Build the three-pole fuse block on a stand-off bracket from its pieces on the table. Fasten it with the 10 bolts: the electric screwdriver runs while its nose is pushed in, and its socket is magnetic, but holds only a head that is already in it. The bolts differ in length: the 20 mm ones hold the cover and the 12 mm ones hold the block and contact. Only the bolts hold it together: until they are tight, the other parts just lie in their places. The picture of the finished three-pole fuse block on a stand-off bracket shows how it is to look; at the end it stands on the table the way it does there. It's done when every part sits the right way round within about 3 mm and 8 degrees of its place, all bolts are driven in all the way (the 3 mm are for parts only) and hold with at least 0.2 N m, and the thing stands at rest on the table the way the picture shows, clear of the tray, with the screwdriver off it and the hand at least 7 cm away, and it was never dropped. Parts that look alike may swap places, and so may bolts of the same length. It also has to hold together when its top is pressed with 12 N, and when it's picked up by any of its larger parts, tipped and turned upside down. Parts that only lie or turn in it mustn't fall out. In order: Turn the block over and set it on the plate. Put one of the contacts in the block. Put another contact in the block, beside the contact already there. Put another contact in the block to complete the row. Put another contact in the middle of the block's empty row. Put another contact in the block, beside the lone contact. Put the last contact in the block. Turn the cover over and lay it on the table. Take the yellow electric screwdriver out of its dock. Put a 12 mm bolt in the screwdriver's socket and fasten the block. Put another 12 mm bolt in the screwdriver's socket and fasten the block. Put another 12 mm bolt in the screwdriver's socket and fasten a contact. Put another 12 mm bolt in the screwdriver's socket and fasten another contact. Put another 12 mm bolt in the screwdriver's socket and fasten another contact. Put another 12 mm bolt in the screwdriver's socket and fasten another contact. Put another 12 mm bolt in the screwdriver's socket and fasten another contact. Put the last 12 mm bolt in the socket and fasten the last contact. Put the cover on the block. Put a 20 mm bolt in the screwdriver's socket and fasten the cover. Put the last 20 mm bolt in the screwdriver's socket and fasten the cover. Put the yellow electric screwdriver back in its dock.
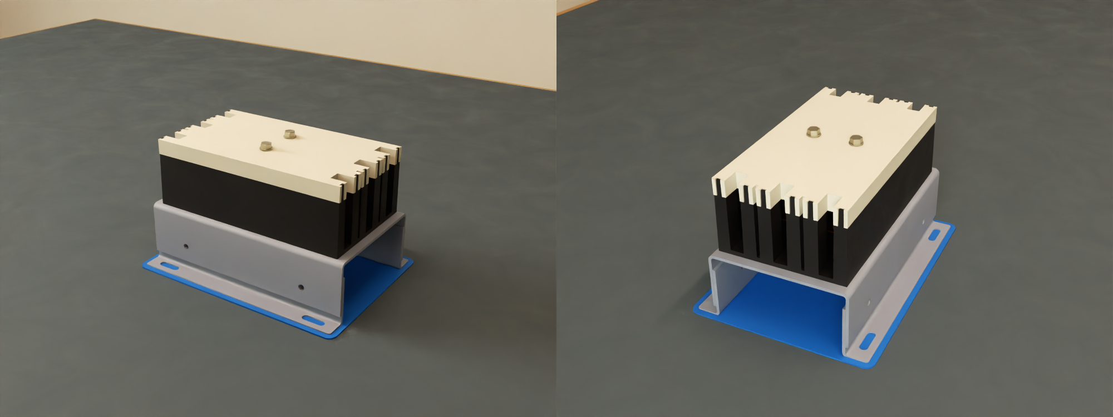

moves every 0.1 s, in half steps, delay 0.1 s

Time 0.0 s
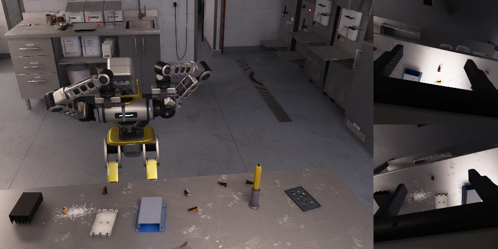C529 R410698609500600500599500512110e346676616 L471697631500600500599500512110e517663682

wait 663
R500492500 L500492500
R500478500e500478500 L500478500e500478500
R500462500e498460500 L500462500e502460500
R500452500e498448498 L500452500e502446500
